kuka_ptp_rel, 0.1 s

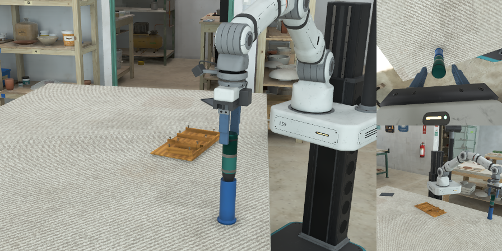R joints -15 50 57 0 73 84, 733 175 985, 0 0 -100, -94 -35 0, 63. Torso joints 480. Base. Camera 1557 851 1335, -68 -67 -30, -71 71 1

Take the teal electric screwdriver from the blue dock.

PTP_REL {A1 0.05, A2 0.62, A3 1.06, A4 0.00, A5 -1.68, A6 -0.04}
